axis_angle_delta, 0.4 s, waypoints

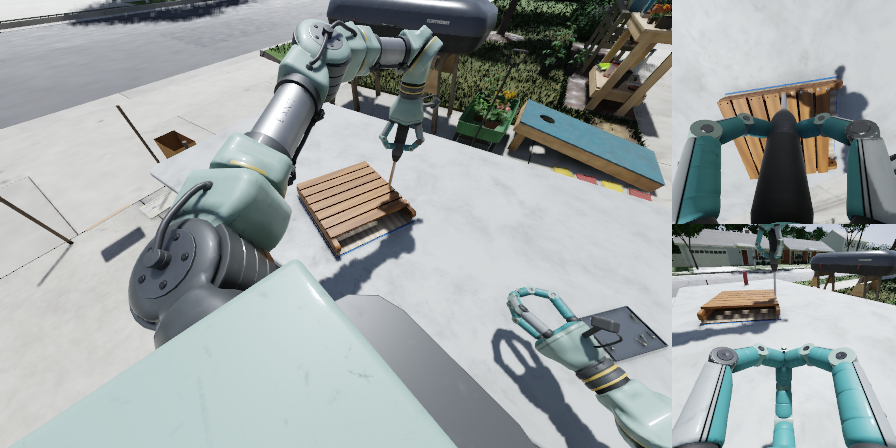R 501 -40 870, 33 93 -14, 79 -36 -50, 0, tips 0 -8 133, 6 4 133, -6 3 132. L 618 412 967, 1 0 -100, 17 -99 0, 27, tips 0 22 132, 19 -11 133, -18 -11 131. Base. Head 50 50. Camera 75 59 1350, 41 49 -77, 77 -64 0

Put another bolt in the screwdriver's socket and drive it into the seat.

right position: 0.0 0.0 0.0; thumb: 0.0 0.4 -0.3; index: -0.6 -0.3 -0.4; middle: 0.5 -0.3 -0.3
left position: 0.0 0.0 -1.3; gripper: 2.7; thumb: 0.0 -0.1 0.0; index: -0.1 0.0 0.0; middle: -0.1 -0.1 0.1
base: 0.0 0.0 0.0
head: -0.1 0.0
